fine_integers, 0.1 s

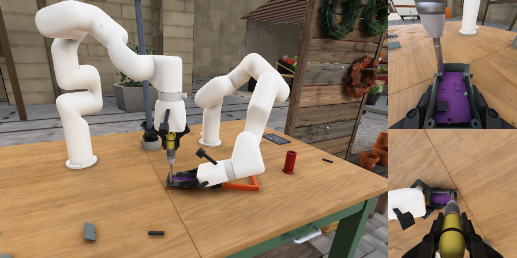R 401 -18 189, 0 0 -100, -50 -87 0, 31. L 411 45 31, -47 -81 -34, -87 50 0, 62. Camera 1054 -230 480, -86 39 -33, 41 91 3
40145,-1765,18917,-30332,8043,51,3142,41059,4459,3080,9941,-17179,6936,6189

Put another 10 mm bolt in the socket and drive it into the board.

40125,-1783,18518,-30267,8026,2,0,41063,4448,3082,9942,-17197,6933,5234
